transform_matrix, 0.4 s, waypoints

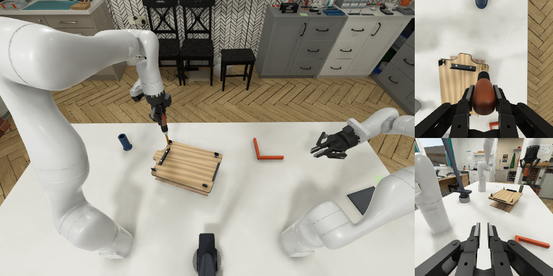R 345 -446 968, -31 92 -23, 95 32 0, 13. L 487 186 1022, 1 -2 -100, 98 -19 1, 34. Camera -84 -1 1581, 63 -1 -77, -1 -100 0
right matrix: -0.080 0.946 -0.313 0.345 0.220 0.323 0.920 -0.446 0.972 0.004 -0.234 0.968; gripper: 0.013
left matrix: 0.192 0.981 0.008 0.487 0.981 -0.192 -0.016 0.186 -0.014 0.011 -1.000 1.022; gripper: 0.034

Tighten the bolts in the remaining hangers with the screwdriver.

right matrix: -0.080 0.946 -0.313 0.345 0.219 0.323 0.921 -0.446 0.972 0.005 -0.233 0.968
left matrix: 0.193 0.981 0.009 0.487 0.981 -0.193 -0.017 0.186 -0.015 0.012 -1.000 1.024; gripper: 0.000
